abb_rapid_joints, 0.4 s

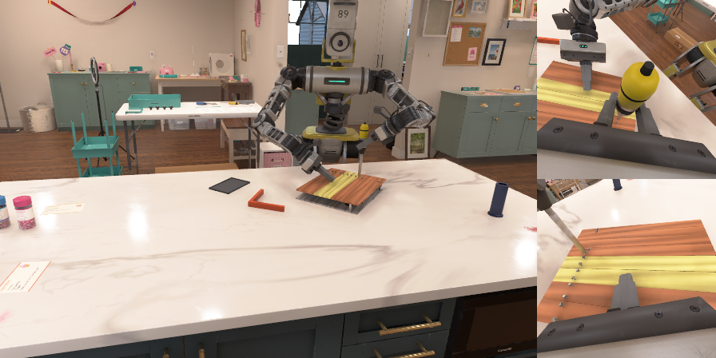R joints 45 22 -50 68 -89 57 -63, 545 -19 54, 16 80 -58, 98 -19 0, 0. L joints 61 30 -51 69 -71 95 100, 477 94 174, -34 -70 -63, -90 43 0, 31. Torso joints 386. Base. Camera 1980 -114 559, -94 -10 -34, -11 99 2
T_ROB_R: MoveAbsJ [45.1,22.2,-49.5,68.1,-88.5,56.9,-62.7], vmax, fine, tool0;
T_ROB_R: g_MoveTo 0.0;
T_ROB_L: MoveAbsJ [61.2,29.9,-51.5,69.4,-70.8,95.5,100.1], vmax, fine, tool0;
T_ROB_L: g_MoveTo 31.4;
Set_torso [385.8];
Set_base [0.0,0.0,0.0];

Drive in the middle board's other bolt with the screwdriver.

T_ROB_R: MoveAbsJ [45.2,22.1,-49.6,67.8,-88.6,57.1,-62.7], vmax, fine, tool0;
T_ROB_R: g_MoveTo 0.4;
T_ROB_L: MoveAbsJ [60.4,29.9,-51.6,69.5,-71.2,94.6,99.3], vmax, fine, tool0;
T_ROB_L: g_MoveTo 21.5;
Set_base [-0.2,0.0,0.0];
